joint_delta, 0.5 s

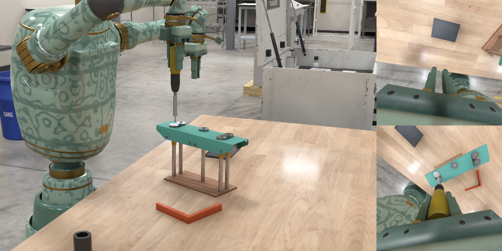R joints 131 18 -97 98 154 -108 57, 426 -31 372, 0 0 -100, 82 -58 0, 34. L joints 105 72 -80 128 145 -124 98, 378 303 282, 0 -2 -100, -5 -100 2, 15. Torso joints 294. Base. Camera 1033 -1607 635, -32 91 -26, 94 34 1

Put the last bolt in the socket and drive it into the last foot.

R501500500500501499500490 L510509490502506483530500 B500500500
